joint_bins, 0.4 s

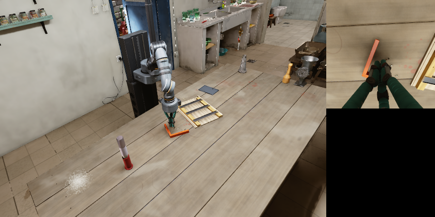R joints 20 9 44 100 -11 42 -80, 546 -240 804, -1 0 -100, -64 77 1, 4. Torso joints 708. Base. Camera 1296 -894 1657, -64 51 -58, 67 73 -10

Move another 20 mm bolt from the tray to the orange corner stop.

128 129 141 126 132 114 131 0 128 128 128 128
